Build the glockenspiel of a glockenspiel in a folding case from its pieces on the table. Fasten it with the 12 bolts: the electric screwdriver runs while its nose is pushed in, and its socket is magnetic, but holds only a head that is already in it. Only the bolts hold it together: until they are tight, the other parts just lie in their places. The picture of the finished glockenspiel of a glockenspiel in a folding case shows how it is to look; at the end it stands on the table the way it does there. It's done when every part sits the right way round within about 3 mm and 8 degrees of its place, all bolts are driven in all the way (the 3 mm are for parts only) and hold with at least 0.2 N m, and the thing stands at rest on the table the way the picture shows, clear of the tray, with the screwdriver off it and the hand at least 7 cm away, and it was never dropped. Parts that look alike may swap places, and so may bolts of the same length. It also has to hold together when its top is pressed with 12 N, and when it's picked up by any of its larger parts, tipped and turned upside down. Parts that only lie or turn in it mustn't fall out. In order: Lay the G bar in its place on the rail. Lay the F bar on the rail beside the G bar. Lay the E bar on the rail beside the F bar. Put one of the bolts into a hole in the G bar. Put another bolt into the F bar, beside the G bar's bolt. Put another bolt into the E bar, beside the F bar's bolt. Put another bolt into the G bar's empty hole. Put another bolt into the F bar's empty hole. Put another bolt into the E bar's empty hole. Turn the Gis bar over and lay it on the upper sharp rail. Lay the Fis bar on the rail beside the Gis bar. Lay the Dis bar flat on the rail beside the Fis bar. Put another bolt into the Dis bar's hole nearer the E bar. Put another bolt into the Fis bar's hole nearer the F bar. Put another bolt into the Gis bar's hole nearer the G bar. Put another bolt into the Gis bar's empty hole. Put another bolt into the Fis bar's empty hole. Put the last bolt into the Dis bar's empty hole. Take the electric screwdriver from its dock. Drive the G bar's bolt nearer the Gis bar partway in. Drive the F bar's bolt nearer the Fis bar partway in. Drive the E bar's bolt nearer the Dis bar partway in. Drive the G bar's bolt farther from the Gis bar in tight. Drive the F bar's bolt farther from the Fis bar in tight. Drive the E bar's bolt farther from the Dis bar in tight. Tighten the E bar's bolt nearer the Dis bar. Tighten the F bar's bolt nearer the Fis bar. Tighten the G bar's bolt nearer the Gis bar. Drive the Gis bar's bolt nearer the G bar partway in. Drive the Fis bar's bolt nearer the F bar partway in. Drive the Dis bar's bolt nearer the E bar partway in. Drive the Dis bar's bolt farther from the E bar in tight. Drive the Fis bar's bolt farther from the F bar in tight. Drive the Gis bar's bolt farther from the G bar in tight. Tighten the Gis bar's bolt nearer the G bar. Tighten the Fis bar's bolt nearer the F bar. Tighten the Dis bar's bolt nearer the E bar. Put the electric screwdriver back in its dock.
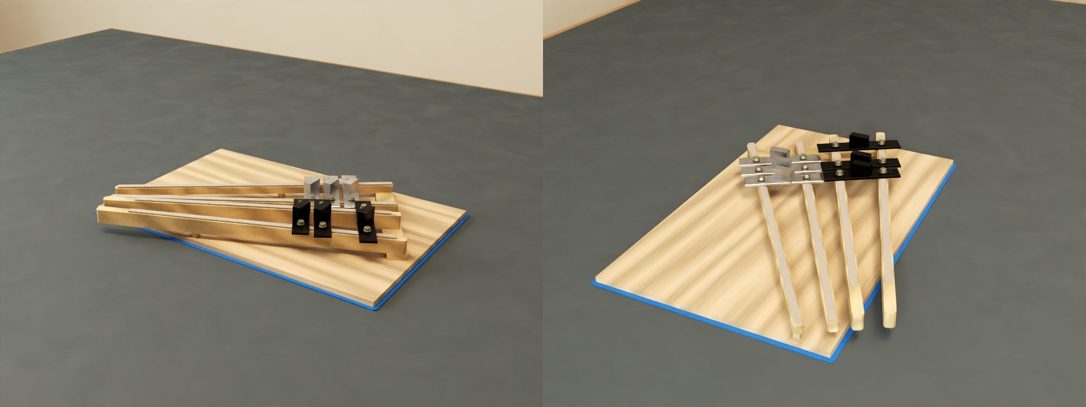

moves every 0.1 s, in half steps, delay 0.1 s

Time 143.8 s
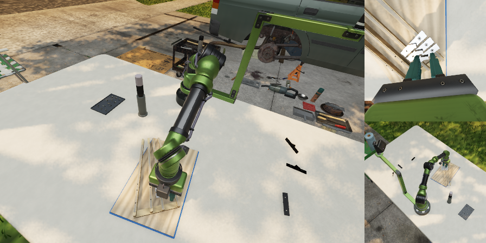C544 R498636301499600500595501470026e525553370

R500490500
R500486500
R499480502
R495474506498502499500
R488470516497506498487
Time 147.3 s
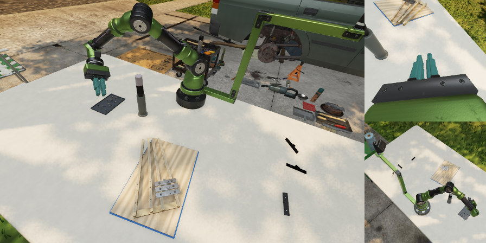C544 R419613398530555422424464446013e466540418

R450550557496518466500
R449552559495518468500
R450552557496516469500
R455550551498514470500
R464544540497510475500
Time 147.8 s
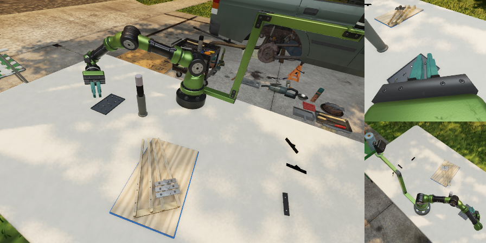C544 R406626414533542415409489460013e450562434

R476536524498508483500
R485528509499506492500
R493520499
R498512496
R501506496500500500500
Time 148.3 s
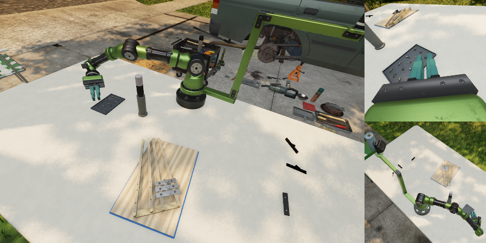C544 R401634418533537413406499465013e446578443

hold
hold
hold
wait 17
R503502492
R509506482
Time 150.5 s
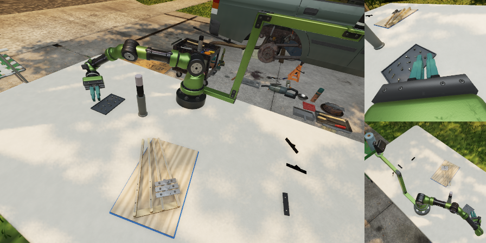C544 R401635418533537413406499465013e446579443

R511506476
R512508479
R509508482
R505510487
R503508492
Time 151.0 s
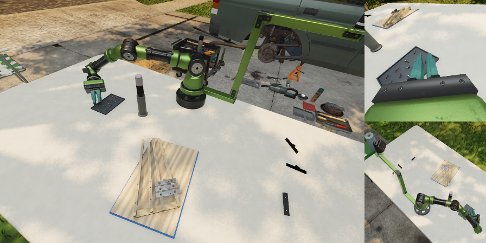C544 R404637412532537413406499465013e447576437

R502506497
R500504500
hold
hold
hold
Re500492516
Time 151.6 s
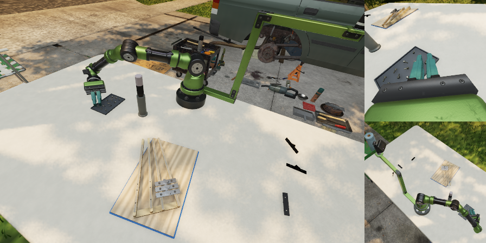C544 R404638411533536413406499465013e447577437

hold
hold
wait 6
R500502500501500498487
hold
hold
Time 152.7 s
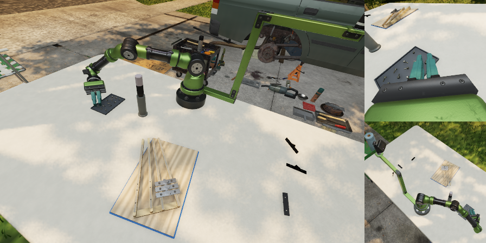C544 R404638411533536413406500465013e447576439

hold
hold
hold
hold
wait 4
Re500492516
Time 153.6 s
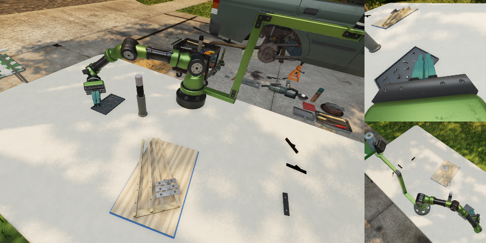C544 R404638411533536413406500465006e447576439

hold
R502502501
hold
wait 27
R502498501
R502494501e500496490
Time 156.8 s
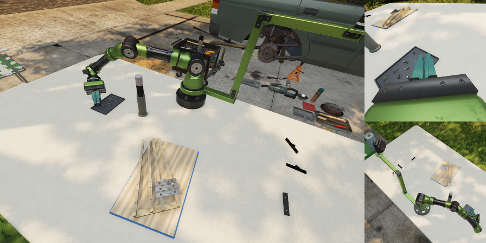C544 R404638411533536413406500465006e447575441

R500486500
R500478497
R502470494500500503500
R509466489502498504500e509464479
R519460482503498505500
